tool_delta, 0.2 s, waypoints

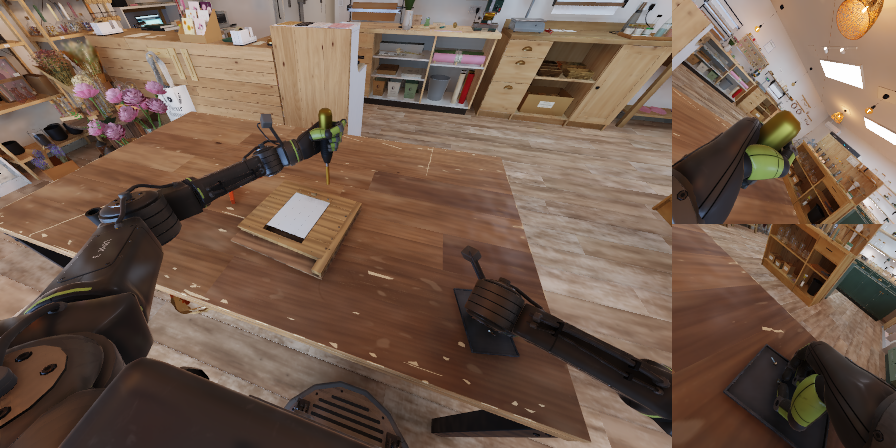R 352 544 211, -2 99 17, 100 0 8, 0, tips 18 37 107, 18 57 108, 7 43 74, -10 41 66, -21 39 60. L 34 271 575, 97 -8 -22, -21 16 -96, 0, tips 36 -65 102, 20 -35 72, 6 -34 72, -9 -29 68, -21 -28 67. Base. Head 17 47. Camera 543, 0 73 68, 100 0 0

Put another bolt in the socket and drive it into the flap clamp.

R499500502t500500500i500500500m500500500l500500500 L501500501500499500501t497495497i502492482m501489483r499485486l500489480 B500500500 E500500
